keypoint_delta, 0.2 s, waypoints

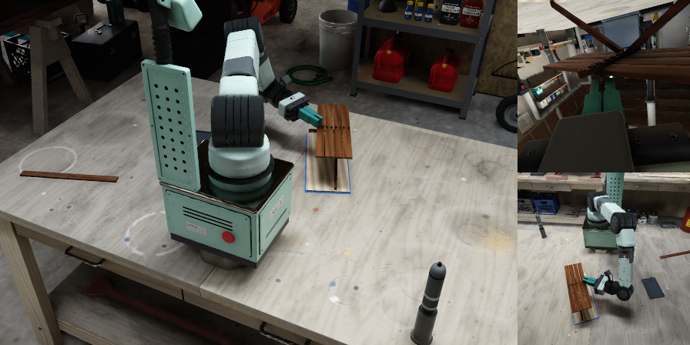R 169 856 1466, 69 14 -71, 72 -1 69, 6. Camera 1003, -1 58 81, 100 1 0

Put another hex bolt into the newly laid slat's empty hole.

R500503500504500504496500496
